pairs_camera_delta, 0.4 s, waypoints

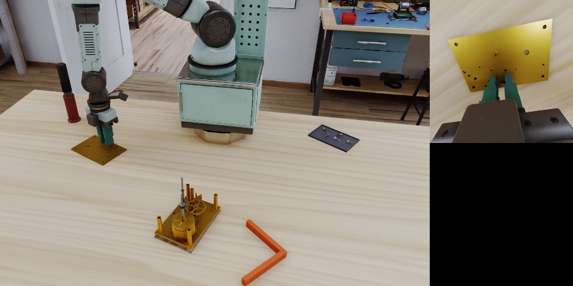R -362 -11 1246, 0 82 57, -83 -31 46, 15. Camera 719, 0 -83 -56

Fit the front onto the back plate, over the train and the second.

position x=-2 y=+10 z=+5
